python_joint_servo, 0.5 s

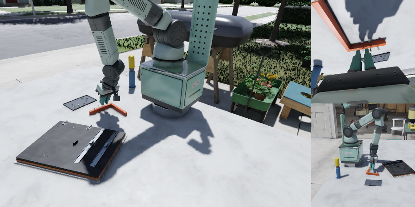R joints 16 52 -5 141 51 -31 30, 247 -234 55, -5 -47 -88, 99 -12 1, 13. Camera 778 489 527, -70 -53 -48, -61 79 3
arm.servo_j([0.275, 0.915, -0.096, 2.458, 0.891, -0.534, 0.524])
arm.gripper.move(0.013)

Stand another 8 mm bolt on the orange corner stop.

arm.servo_j([0.671, 0.743, -0.072, 2.359, 0.496, -0.067, 0.377])
arm.gripper.move(0.018)
